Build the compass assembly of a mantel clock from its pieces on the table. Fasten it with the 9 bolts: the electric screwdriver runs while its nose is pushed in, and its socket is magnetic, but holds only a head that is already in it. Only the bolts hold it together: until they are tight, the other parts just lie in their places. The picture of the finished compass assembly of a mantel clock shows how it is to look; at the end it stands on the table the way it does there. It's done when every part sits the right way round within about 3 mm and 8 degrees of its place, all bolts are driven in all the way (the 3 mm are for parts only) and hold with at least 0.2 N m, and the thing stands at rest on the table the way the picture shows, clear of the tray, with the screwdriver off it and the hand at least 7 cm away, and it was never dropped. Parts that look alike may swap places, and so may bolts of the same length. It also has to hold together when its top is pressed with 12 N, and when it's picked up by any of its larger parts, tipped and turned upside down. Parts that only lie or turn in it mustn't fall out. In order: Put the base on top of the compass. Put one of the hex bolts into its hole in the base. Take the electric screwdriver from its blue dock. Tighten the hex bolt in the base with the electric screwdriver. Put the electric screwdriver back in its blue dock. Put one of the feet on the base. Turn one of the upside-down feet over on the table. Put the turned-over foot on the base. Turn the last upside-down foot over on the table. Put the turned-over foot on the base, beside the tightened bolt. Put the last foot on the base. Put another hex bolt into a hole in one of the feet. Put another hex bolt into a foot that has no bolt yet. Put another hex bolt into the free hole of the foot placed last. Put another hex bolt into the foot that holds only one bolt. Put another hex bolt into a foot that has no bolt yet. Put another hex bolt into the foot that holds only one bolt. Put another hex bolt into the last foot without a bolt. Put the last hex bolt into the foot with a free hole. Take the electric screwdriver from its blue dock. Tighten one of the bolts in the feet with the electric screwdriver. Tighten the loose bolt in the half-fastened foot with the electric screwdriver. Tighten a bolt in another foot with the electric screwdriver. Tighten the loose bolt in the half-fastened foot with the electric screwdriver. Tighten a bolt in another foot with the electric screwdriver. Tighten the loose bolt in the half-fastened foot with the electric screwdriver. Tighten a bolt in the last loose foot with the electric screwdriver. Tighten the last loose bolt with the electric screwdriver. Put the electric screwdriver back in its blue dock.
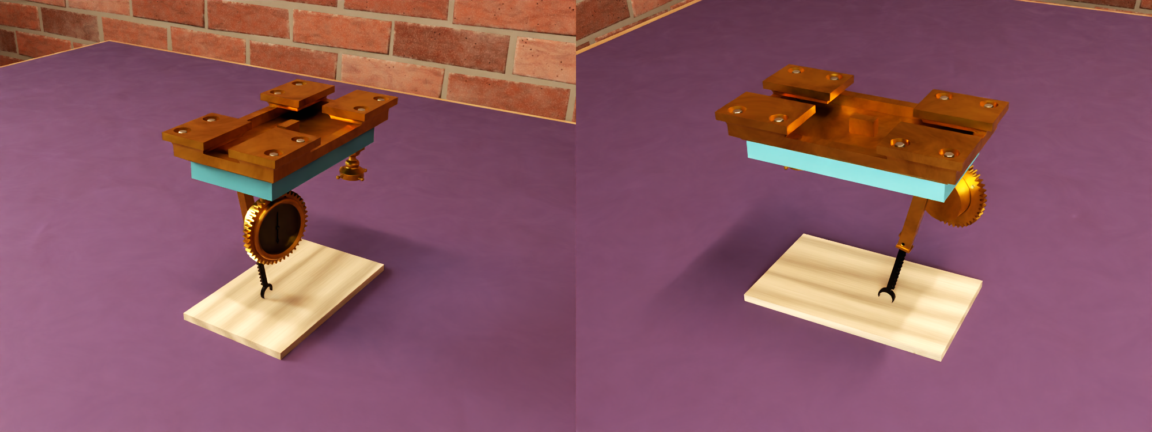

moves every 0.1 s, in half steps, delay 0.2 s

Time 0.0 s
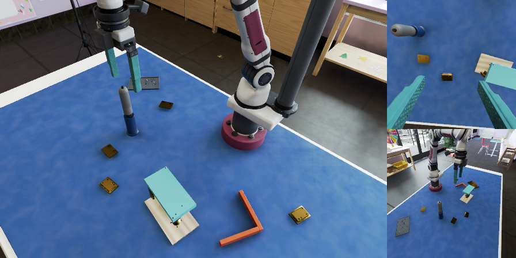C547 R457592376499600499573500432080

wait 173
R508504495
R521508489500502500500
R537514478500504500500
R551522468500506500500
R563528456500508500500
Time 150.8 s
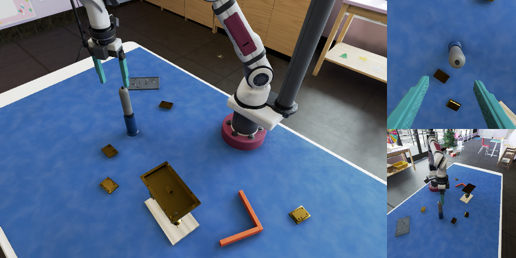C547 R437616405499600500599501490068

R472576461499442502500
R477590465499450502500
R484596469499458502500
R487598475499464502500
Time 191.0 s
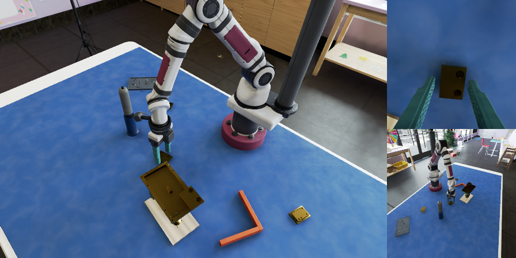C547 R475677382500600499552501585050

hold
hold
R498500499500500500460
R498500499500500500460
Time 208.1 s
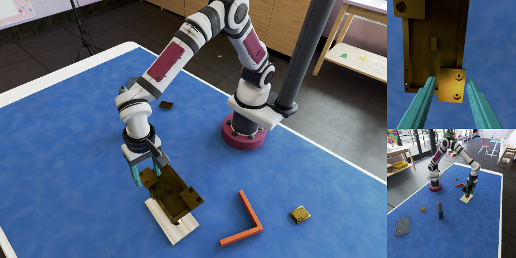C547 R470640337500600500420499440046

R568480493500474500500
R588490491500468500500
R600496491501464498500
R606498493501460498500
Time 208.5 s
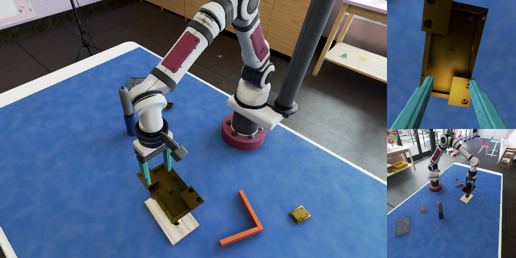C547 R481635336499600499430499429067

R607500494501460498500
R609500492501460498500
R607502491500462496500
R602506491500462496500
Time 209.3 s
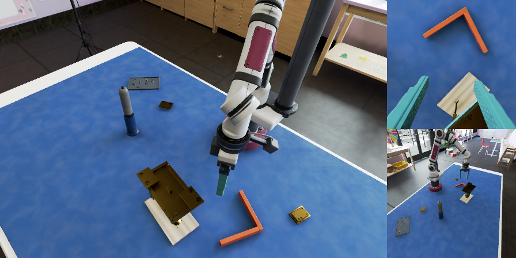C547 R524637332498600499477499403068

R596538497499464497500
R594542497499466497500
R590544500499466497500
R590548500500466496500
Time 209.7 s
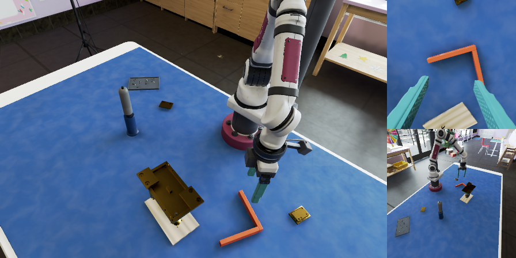C547 R544644331498600499502499400068

R589550497500468496500
R585556492499468497500
R581560491499468497500
R579562490499472497500
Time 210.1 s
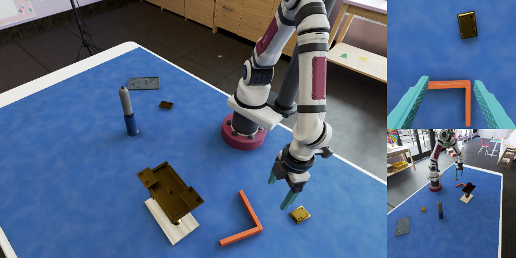C547 R563654331499600500526500403068

R572558491499476497500
R555554494499482497500
R538544500498488496500
R522530499498494496500
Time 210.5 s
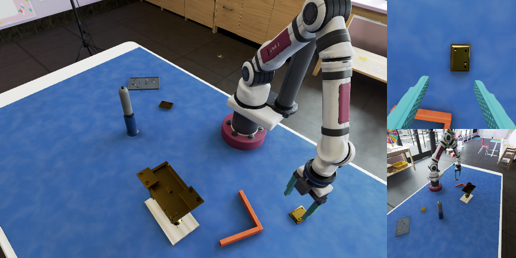C547 R578666329498600500544500410068

R508518498
hold
R500502500
hold
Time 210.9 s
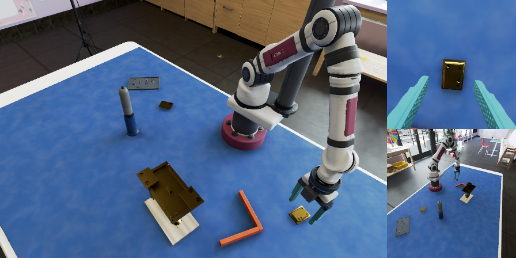C547 R582672329500600499547499412068

hold
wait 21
R502502501
R507504504
R513510506500498500494
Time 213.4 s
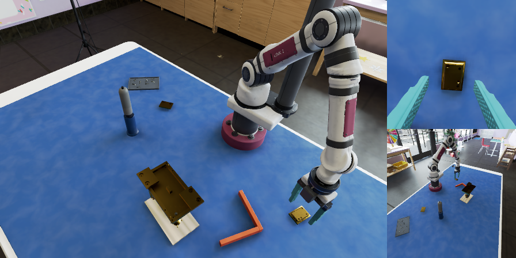C547 R582672329500600499547499412068

R519516507
R522520509
R521520511501500498494
R518520509
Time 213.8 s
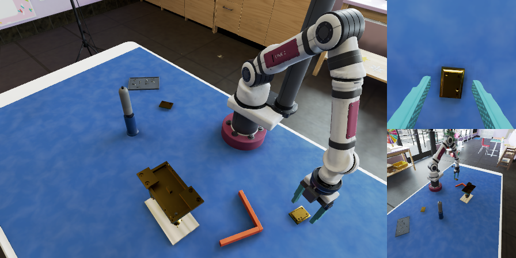C547 R585675331500600499548499412062

R511516505500498500494
R506512501
R503506499
R501504498
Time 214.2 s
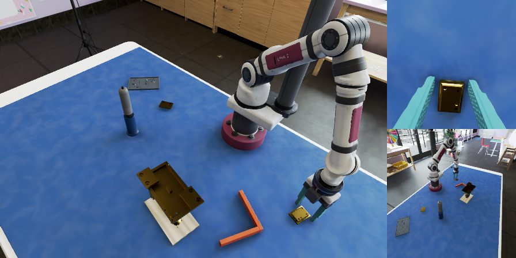C547 R588678332500600499549499413050

R500504500500500500494
hold
R501502498498500499494
hold
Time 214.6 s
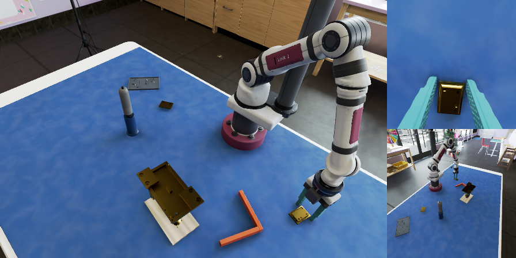C547 R588679332499600500549500413044

R501502498498502499494
hold
R500502500500500500500
hold
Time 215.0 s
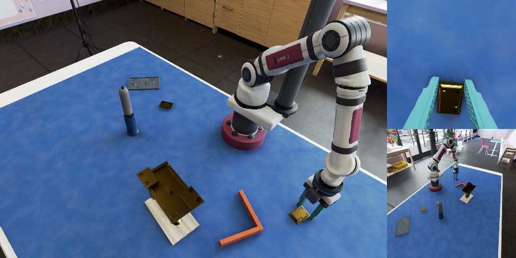C547 R588679332500600499548499412037

R500502500500500500494
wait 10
R500496500
R500488500501500498500
R503476502505498492500
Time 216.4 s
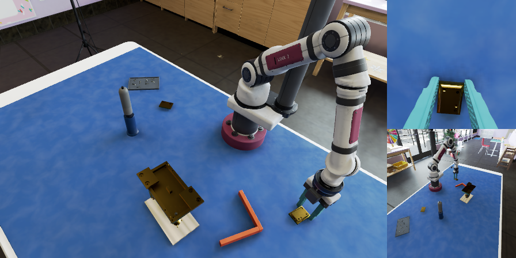C547 R588678332500600499548499412037

R506466506510498485500
R513464510518498476500
R518466513523496467500
R520470513527494460500
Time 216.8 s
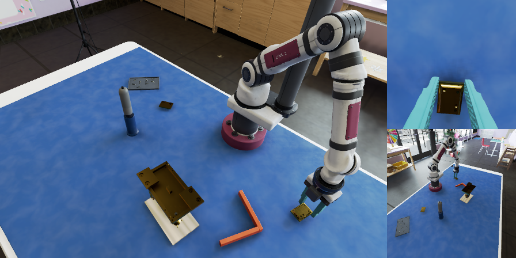C547 R589672333510599506549500413037

R521472511530494455500
R521474511531494454500
R520474513530496452500
R518478513530496452500
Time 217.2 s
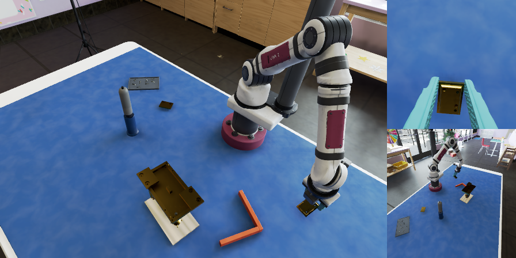C547 R593667336538589527553503416037

R518482513531494454500
R519488512530494455500
R516494512530496455500
R516500512530496455500
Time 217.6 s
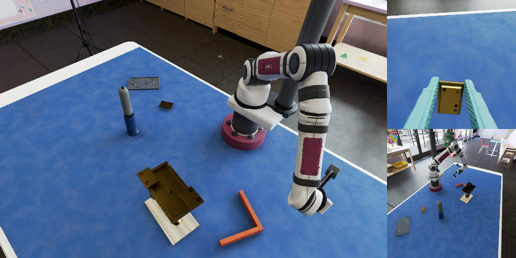C547 R597663338561564546558503419037

R516506512530496455500
R514510511526496458500
R511510509522496464500
R506508506518498476500
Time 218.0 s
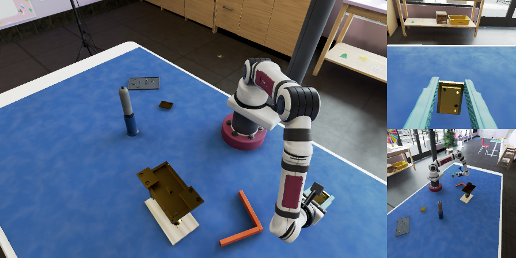C547 R600664341575531559562500421037

R503506502512500484500
R502502501505500492500
hold
R500500500
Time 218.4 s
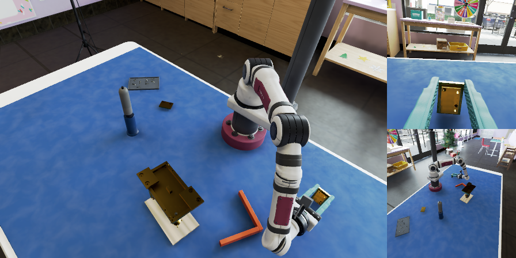C547 R601666342577515562563499422037

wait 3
R500500500500500500509
R502502501
R502504501502500501500
R500506500
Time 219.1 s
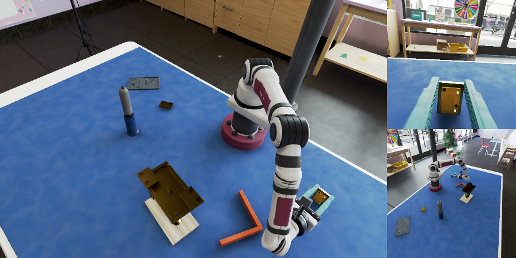C547 R601666342577515562563499422037

R498508499
R500508500
R499508497
R496504495495500504500
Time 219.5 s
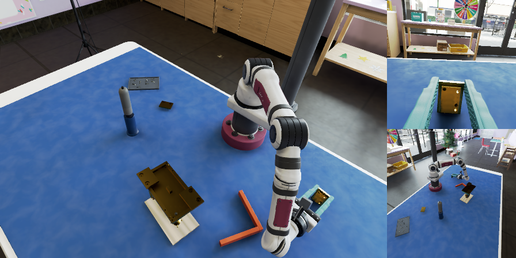C547 R601667342577515562563500422038

R491502492493500507500
R489502488491500511500
R485502486490500513500
R484504488487500513500
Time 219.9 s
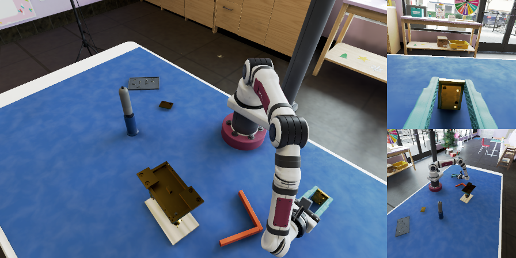C547 R600668340576520562563500422038

R484504488487500513500
R484508488489500514500
R482512487488500516500
R481516486485500517500
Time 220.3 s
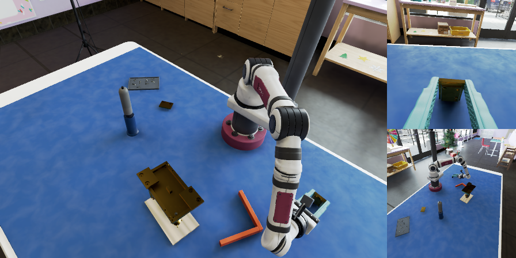C547 R596668338574533559563500422038

R482516487485500517500
R484518488487500518500
R486518489487500518500
R489520491487500518500
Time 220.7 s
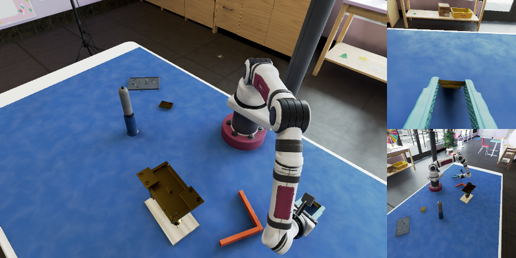C547 R593672335569547555562500422038

R493522493488500516500
R494522494489500514500
R497518498490500513500
R500516500491500511500
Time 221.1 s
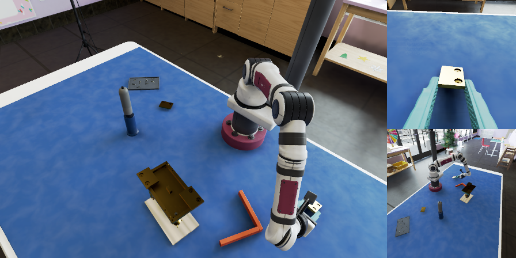C547 R591676333563559551562500422038

R500512500492500509500
hold
hold
hold
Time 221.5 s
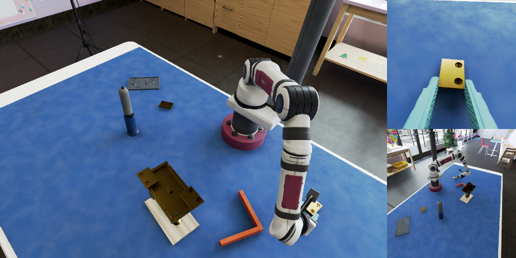C547 R590677333560565547562500422038

hold
hold
hold
R500508500499498502522
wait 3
R505508496
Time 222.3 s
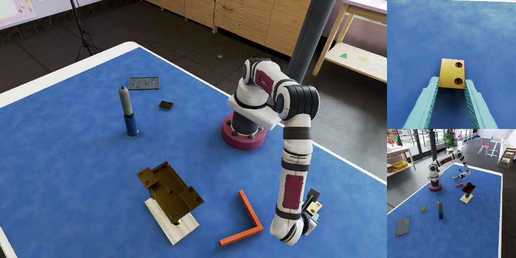C547 R590677333559565548563501422052

R507508497497502501500
R507506497
R504502500
R504496500496500502500
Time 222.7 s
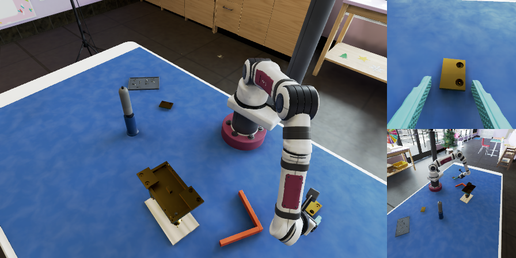C547 R590677333559565548563500422060

R504492500492500509500
R505488503485500517500
R507488504479502527500
R508490505473500535500
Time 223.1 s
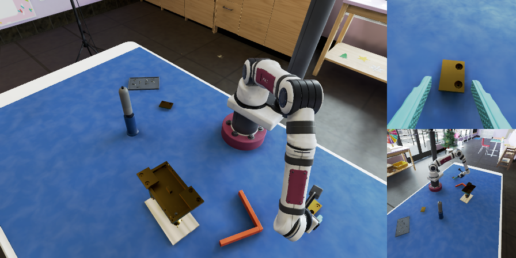C547 R591676333555571544563500422060

R508494505467500541500
R508496505465500544500
R508494505465500544500
R507492504466498543500
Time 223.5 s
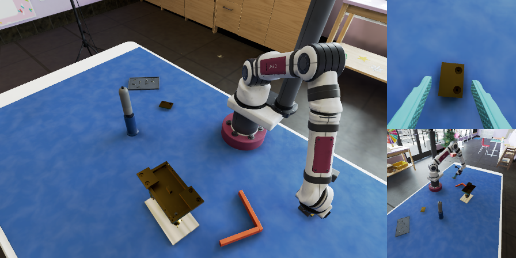C547 R593674335532591525562500422060

R504492505469500538500
R505494503475500532500
R503496502482500522500
R502498504490500513500
